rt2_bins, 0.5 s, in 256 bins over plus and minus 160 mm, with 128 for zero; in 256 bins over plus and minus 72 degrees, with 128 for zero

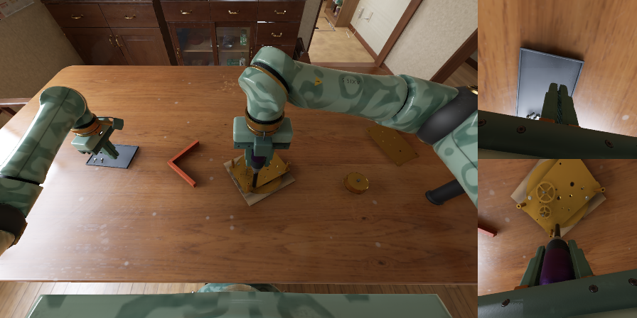R 420 -46 163, -1 0 -100, -2 -100 0, 33. L 534 419 34, 0 0 -100, -99 12 0, 3. Base. Head 0 55. Camera 167 0 533, 57 0 -82, 0 -100 0

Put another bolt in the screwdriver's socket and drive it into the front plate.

0 129 128 126 128 128 128 255 127 113 131 120 128 147 255 128 128 128 128 128
